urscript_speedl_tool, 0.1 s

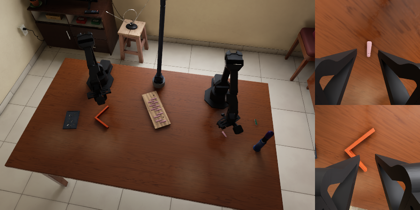R -386 1243 857, 1 100 -2, 94 0 33, 27. L 434 1317 692, 0 100 -1, 91 0 42, 37. Camera 1395, -1 83 55, 100 1 0

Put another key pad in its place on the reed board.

speedl(in_tool([0.000, 0.000, 0.000, 0.00, 0.00, 0.00]), a=5) # right
rq_move(152) # right
speedl(in_tool([-0.009, 0.003, 0.060, 0.00, 0.00, 0.00]), a=5) # left
rq_move(145) # left
